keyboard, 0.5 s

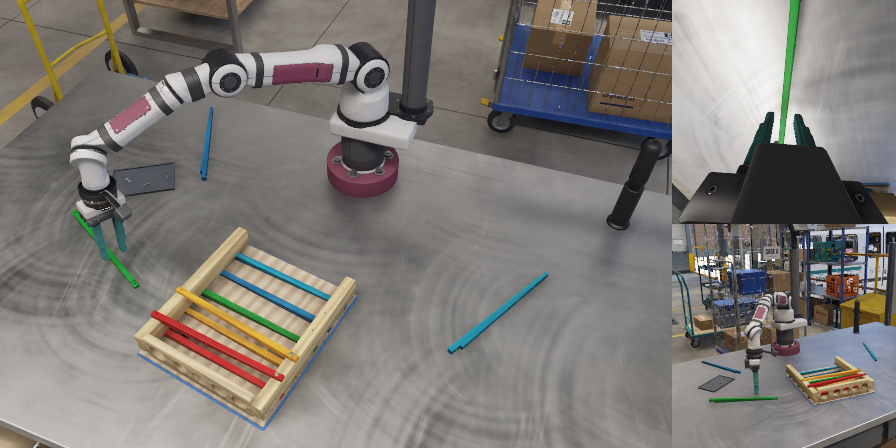R -479 937 815, -9 99 -8, 74 12 67, 28. Camera 1741, -2 73 68, 100 2 0

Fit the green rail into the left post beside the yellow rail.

> f3 s1
